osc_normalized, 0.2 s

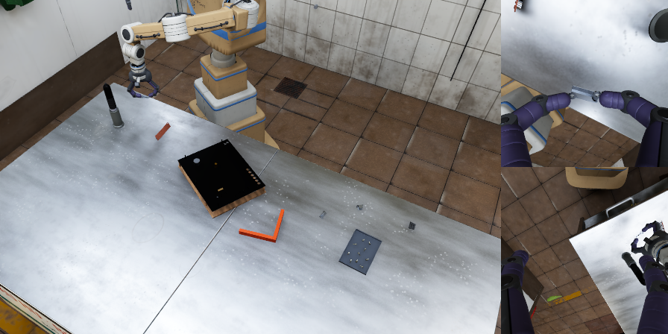R 400 -87 423, 0 0 -100, 0 100 0, 126, tips 0 -74 146, 0 74 147. L 458 138 89, 0 0 -100, 90 -44 0, 30, tips 0 24 130, 0 -22 131. Base. Camera 799 1615 1270, -34 -57 -75, -86 51 0

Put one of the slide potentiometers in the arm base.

[0.000, 0.000, 0.000, 0.000, 0.000, 0.000, -1.00, 0.000, 0.000, 0.000, 0.000, 0.000, 0.000, 0.000, 0.000, 0.030, 0.000, 0.000, 0.000, 0.77, 0.000, 0.000, 0.000, 0.000, 0.000, 0.000, 0.000, 0.000, 0.000]
